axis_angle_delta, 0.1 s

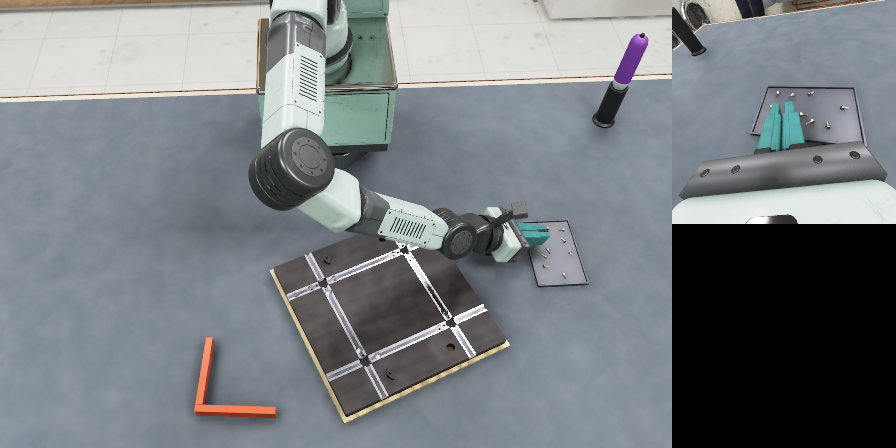R 300 393 31, -24 87 -43, 96 27 0, 6. Camera 1001 -31 1071, -58 3 -81, 5 100 0

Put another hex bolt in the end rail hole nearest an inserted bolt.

position: 0.3 -1.7 1.9; rotation: -0.88 -0.22 -0.42 5.0; gripper: 0.7
